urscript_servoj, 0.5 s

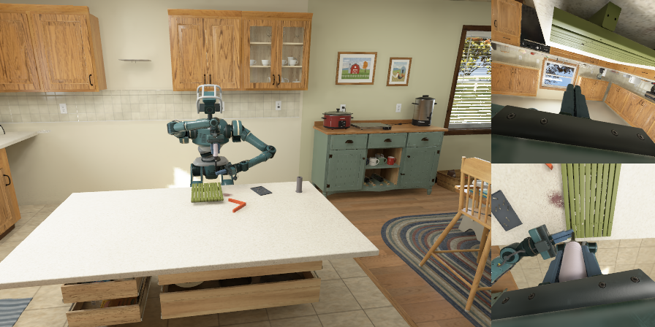R joints 106 11 -85 84 -75 99 -115, 440 16 1040, 0 0 -100, 18 -98 0, 33. L joints 44 51 -71 108 -30 20 -94, 437 26 883, 25 -96 -13, 97 26 -1, 1. Torso joints 334. Base. Camera 2499 -86 1568, -95 14 -29, 15 99 0
servoj([1.8484, 0.1835, -1.4861, 1.4649, -1.3054, 1.7286, -2.0032]) # right
rq_move(178) # right
servoj([0.7751, 0.8880, -1.2445, 1.8926, -0.5295, 0.3459, -1.6414]) # left
rq_move(252) # left
set_torso([0.334])
set_base([0.000, 0.000, 0.0000])

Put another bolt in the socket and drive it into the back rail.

servoj([1.8551, 0.1797, -1.4828, 1.4628, -1.3027, 1.7348, -2.0003]) # right
rq_move(252) # right
servoj([0.7657, 0.8874, -1.2319, 1.8949, -0.5234, 0.3486, -1.6493]) # left
rq_move(255) # left
